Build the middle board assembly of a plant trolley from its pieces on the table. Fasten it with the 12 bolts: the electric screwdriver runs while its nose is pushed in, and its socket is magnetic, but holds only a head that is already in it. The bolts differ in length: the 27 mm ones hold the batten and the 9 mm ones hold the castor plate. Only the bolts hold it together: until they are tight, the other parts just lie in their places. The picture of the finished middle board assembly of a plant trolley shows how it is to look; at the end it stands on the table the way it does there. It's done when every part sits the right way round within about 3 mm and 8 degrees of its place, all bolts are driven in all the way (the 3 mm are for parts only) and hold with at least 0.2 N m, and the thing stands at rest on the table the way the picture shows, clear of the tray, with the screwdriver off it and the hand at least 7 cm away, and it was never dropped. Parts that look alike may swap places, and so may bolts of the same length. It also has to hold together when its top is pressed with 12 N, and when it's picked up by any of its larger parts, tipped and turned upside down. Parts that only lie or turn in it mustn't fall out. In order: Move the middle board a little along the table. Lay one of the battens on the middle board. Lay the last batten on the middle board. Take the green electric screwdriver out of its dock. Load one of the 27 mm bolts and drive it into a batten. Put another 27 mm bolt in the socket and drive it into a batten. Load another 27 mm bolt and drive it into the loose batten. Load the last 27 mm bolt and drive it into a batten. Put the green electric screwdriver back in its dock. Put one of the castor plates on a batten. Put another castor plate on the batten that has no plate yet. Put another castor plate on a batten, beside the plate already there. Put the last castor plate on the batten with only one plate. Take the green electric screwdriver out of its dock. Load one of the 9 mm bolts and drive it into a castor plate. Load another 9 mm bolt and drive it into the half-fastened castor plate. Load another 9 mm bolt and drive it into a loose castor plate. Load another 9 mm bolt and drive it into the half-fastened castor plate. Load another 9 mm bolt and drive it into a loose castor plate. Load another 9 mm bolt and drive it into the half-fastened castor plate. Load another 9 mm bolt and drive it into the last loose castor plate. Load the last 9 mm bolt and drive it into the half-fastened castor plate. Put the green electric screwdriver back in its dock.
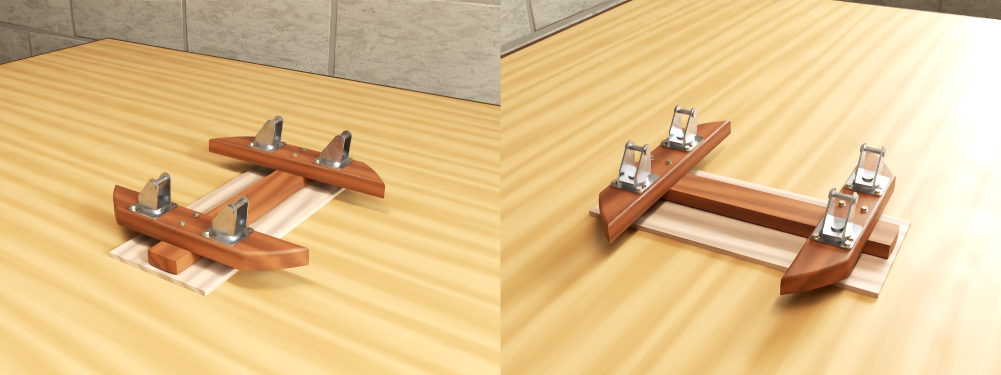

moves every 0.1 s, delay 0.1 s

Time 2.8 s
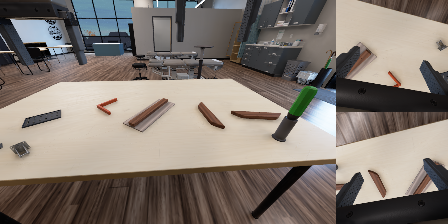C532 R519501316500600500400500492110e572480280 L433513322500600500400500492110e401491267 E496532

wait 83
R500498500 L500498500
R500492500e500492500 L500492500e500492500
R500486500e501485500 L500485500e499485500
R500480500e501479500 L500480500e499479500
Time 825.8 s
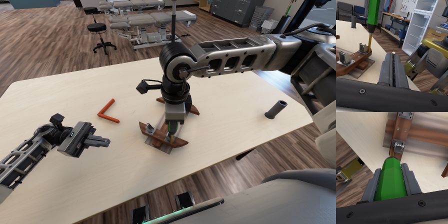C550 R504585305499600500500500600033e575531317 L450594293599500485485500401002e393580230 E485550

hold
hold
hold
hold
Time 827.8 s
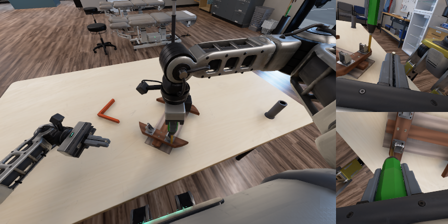C550 R504586305499600500500500600033e575531317 L450594293599500485485500401002e393580230 E485550

hold
hold
R500505500
hold
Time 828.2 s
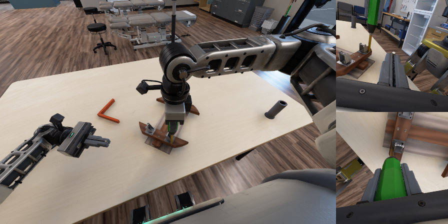C550 R504586305499600500500500600033e575531317 L450594293599500485485500401002e393580230 E485550

hold
hold
hold
hold
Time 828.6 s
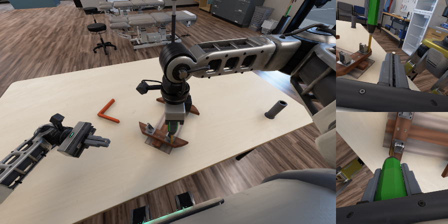C550 R504586305499600500500500600033e575531317 L450594293599500485485500401002e393580230 E485550

hold
hold
hold
hold
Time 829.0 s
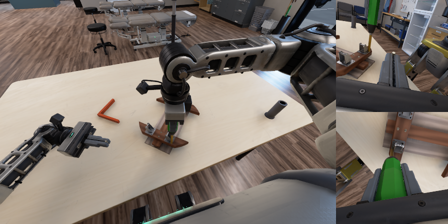C550 R504586305499600500500500600033e575531317 L450594293599500485485500401002e393580230 E485550

hold
hold
hold
hold
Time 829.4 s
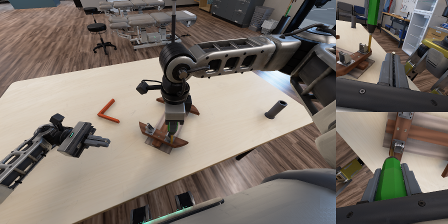C550 R504586305499600500500500600033e575531317 L450594293599500485485500401002e393580230 E485550

hold
hold
hold
hold
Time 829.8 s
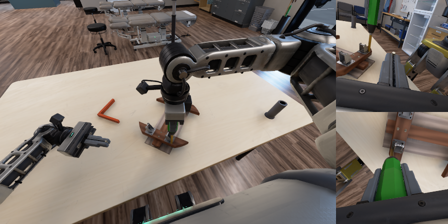C550 R504586305499600500500500600033e575531317 L450594293599500485485500401002e393580230 E485550

hold
hold
hold
hold
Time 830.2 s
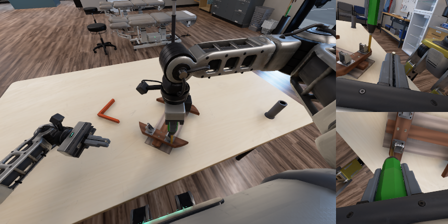C550 R504586305499600500500500600033e575531317 L450594293599500485485500401002e393580230 E485550

hold
hold
hold
hold
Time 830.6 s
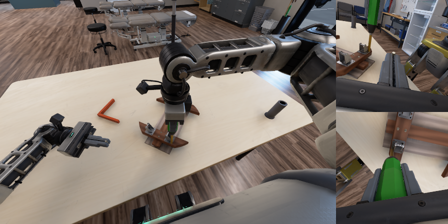C550 R504586305499600500500500600033e575531317 L450594293599500485485500401002e393580230 E485550

hold
hold
hold
hold
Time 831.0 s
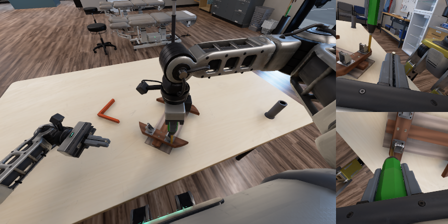C550 R504586305499600500500500600033e575531317 L450594293599500485485500401002e393580230 E485550

hold
R500503500500499500500
R500499500500497500500
R497497498501496498500
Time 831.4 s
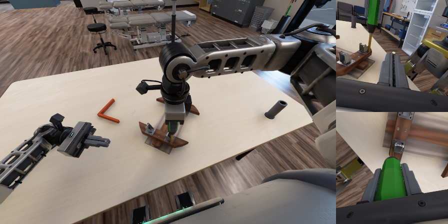C550 R504585305500600500499500600033e575531317 L450594293599500485485500401002e393580230 E485550

R491499496503498492500e473491507
R484501494505499487500
R481502492506500484500
R480503491507500484500e441490503
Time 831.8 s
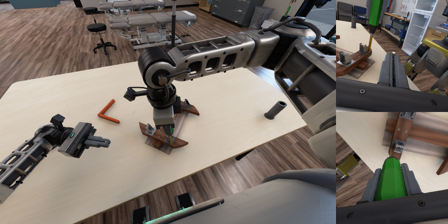C550 R498586303517598507495494600033e557528321 L450595293599500485485500401002e393580230 E485550

R481504491506500484500e441485497 Le498502500
R484502493505500486500e452483493
R490496495503500491500e470485493
R496493498502500496500
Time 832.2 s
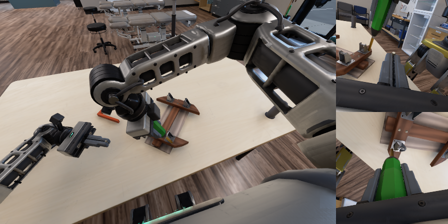C550 R491586300536592514493487599033e539521319 L450594293599500485485500401002e393580230 E485550

hold
hold
hold
hold
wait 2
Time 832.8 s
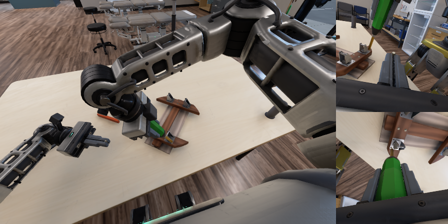C550 R491585300537592515493486599033e536519318 L450594293599500485485500401002e392580230 E485550

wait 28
R500498500
R502494500499500502500e505491500
R504489502498500504500e513484500
R508483503497500506500e522480500
R508477504497500508500
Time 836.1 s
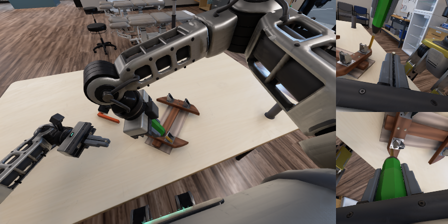C550 R492582300533593513494488599033e541514318 L450595293599500485485500401002e393580230 E485550

R504471503496501510500
R497470500496502511500
R484471497497502510500
R471471495497503509500
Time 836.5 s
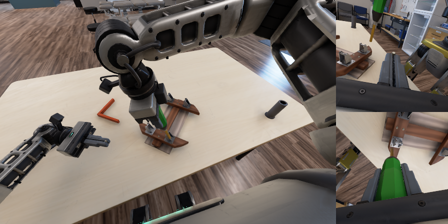C550 R492570301519598508497493600033e550509318 L450594293599500485485500401002e392580230 E485550

R459472492497505508500
R454473490498505507500
R452474490498505507500
R453476490498505507500
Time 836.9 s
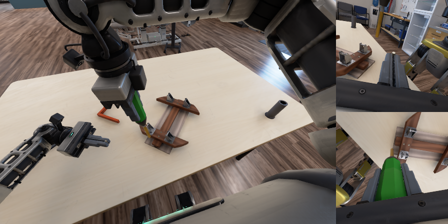C551 R475558297508600503504497600033e538505315 L450594293599500485485500401002e392580230 E485550

R455482491498504506500
R459489492499503504500
R467496493
R476500495500501502500
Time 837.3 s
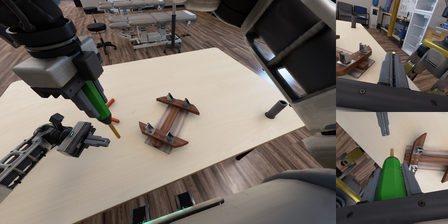C550 R458552294501600500509500600033e527504311 L450594293599500485485500401002e392580230 E485550

R486502497
R493503499
hold
hold
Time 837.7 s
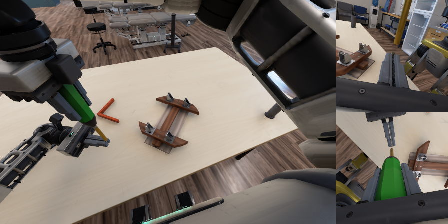C550 R451553292500600500510500599033e521505309 L450594293599500485485500401002e392580230 E485550

hold
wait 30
R499500500
R498501500
R497502501
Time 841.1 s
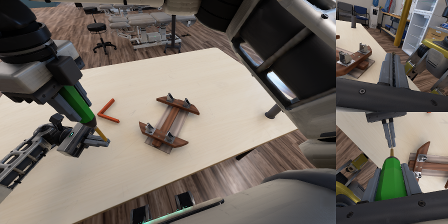C550 R451553292500600500510500599033e521505309 L450594293599500485485500401002e392580230 E485550

R496503502
R497503502
R498503501
R500502500
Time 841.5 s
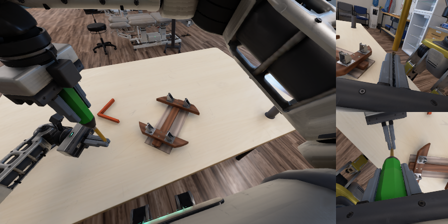C550 R449555293500600500510500599033e520506308 L450594293599500485485500401002e392580230 E485550

R500501500
R500501500
hold
hold
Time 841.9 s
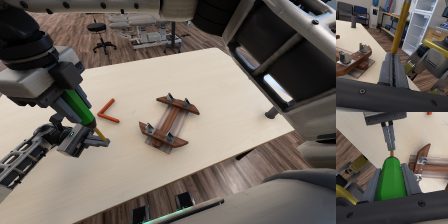C550 R449556293500600500510500599033e519506309 L450594293599500485485500401002e392580230 E485550

R500500499
hold
R501500500500499500500 L500499500
R501501501500491500500
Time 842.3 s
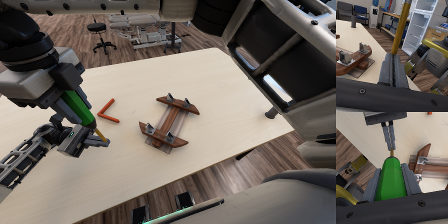C550 R449556293500600500510500600033e519506309 L450594293599500485485500401002e392580230 E485550

R500503500500482500500
R500503500500476500500
R500503500500476500500
R501502500500498500500
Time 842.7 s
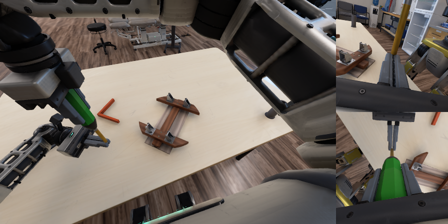C550 R449557293500600500478500598033e519508309 L450594293599501485485500401001e392580230 E485550

R500501500500525500500e501493498
R500501500500540500500
R500501500500543500500
R500501500500543500500
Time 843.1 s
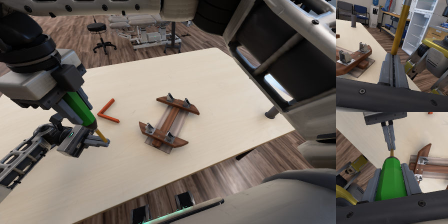C550 R449557293500600500518500598033e520506309 L450594293599501485485500401001e392580230 E485550

R500501500500542500500
R500501500500542500500
R501501499500543500500
R501501499500543500500
